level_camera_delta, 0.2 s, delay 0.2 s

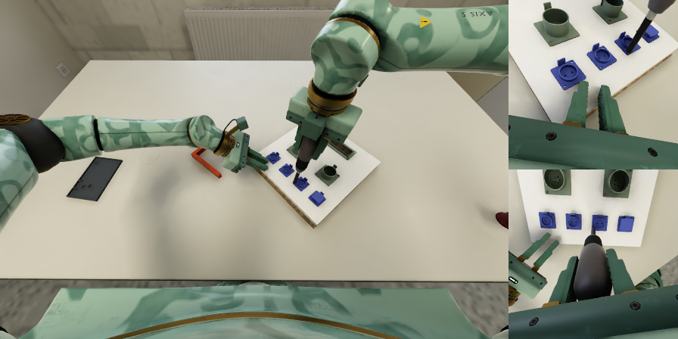R 118 319 252, 0 100 0, 82 0 -57, 34. L 29 465 310, 81 58 -8, -10 0 -100, 15. Base. Head 0 58. Camera 513, 0 85 53, 100 0 0

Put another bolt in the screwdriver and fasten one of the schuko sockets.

R500499501500500500466 L500503500500500501500 B500500500
